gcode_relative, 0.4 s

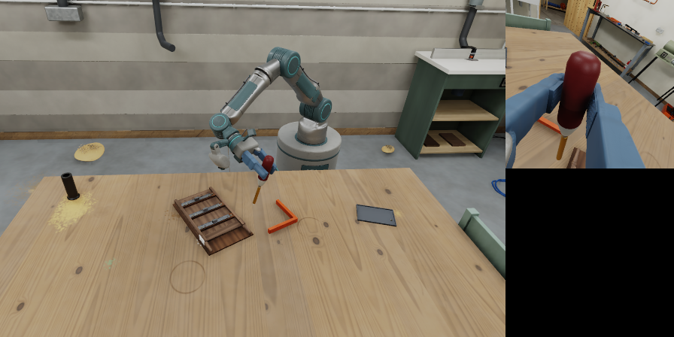R 623 -357 1013, 77 55 -34, 61 -79 11, 32. Base. Camera 1516 -536 1654, -82 13 -56, 13 99 3

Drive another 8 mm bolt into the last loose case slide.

G91 G1 X-14.6 Y-87.4 Z-9.3 A6.8 B-3.0 C-14.2 S23.4
